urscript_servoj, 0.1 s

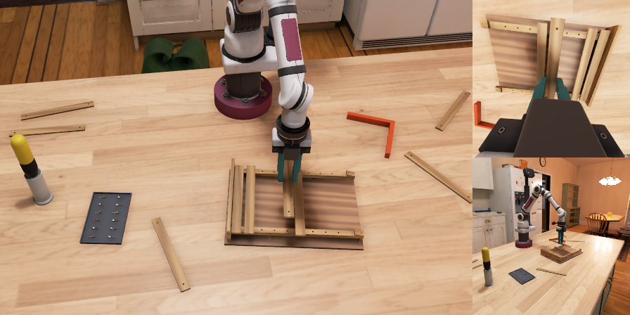R joints -6 31 105 -12 51 2, 396 47 107, 0 1 -100, -17 -99 -1, 22. Camera 1131 -171 995, -67 9 -74, 13 99 0
servoj([-0.1088, 0.5483, 1.8244, -0.2148, 0.8944, 0.0321])
rq_move(186)

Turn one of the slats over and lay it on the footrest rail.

servoj([-0.0603, 0.5915, 1.8473, -0.2076, 0.8190, 0.0154])
rq_move(195)
